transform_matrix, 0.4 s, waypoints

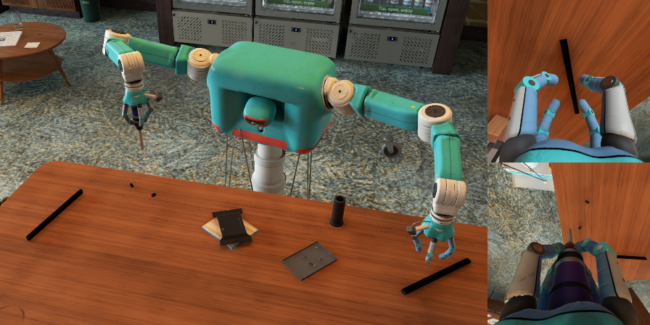R 353 -350 265, -1 1 -100, 77 -63 -1, 27, tips 0 -18 123, 20 0 122, 0 23 122, -20 0 122. L 414 664 139, 0 0 -100, -2 -100 0, 46, tips 0 30 123, 30 0 123, 0 -30 123, -30 0 123. Base. Camera 1541 614 1156, -73 -35 -58, -43 90 1
right matrix: 0.633 0.774 -0.008 0.353 0.774 -0.633 0.005 -0.350 -0.001 -0.010 -1.000 0.265; gripper: 0.027; thumb: 0.000 -0.018 0.123; index: 0.020 0.000 0.122; middle: 0.000 0.023 0.122; ring: -0.020 0.000 0.122
left matrix: 1.000 -0.024 0.001 0.414 -0.024 -1.000 0.003 0.664 0.001 -0.003 -1.000 0.139; gripper: 0.046; thumb: 0.000 0.030 0.123; index: 0.030 0.000 0.123; middle: 0.000 -0.030 0.123; ring: -0.030 0.000 0.123
base: 0.000 0.000 0.000

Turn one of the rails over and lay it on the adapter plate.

right matrix: 0.624 0.781 -0.007 0.359 0.781 -0.624 0.004 -0.346 -0.001 -0.008 -1.000 0.266; gripper: 0.012; thumb: 0.000 0.010 0.105; index: -0.019 0.001 0.090; middle: -0.002 -0.019 0.087; ring: 0.020 0.001 0.088
left matrix: 1.000 -0.013 0.002 0.405 -0.013 -1.000 -0.002 0.669 0.002 0.002 -1.000 0.139; middle: 0.000 -0.030 0.124; ring: -0.030 0.000 0.124
base: -0.001 0.000 0.000
